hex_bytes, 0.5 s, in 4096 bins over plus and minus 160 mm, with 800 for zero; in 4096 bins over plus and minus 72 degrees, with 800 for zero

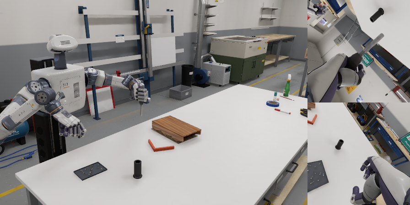R -352 557 1084, 0 100 0, 98 0 -19, 30, tips 16 16 107, 16 79 108, 6 44 74, -10 40 66, -21 39 60. L 2 474 1437, 93 8 -35, 36 -20 91, 0, tips 35 -64 103, 20 -38 68, 5 -36 69, -9 -30 68, -21 -28 66. Base. Camera 815, 1 33 94, 100 -3 0

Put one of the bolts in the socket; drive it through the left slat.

800800800800800800AFC800800800800800800800800800800800800800800800800800800800800800FFF800800800800800800800800800800800800800800800874A748FC
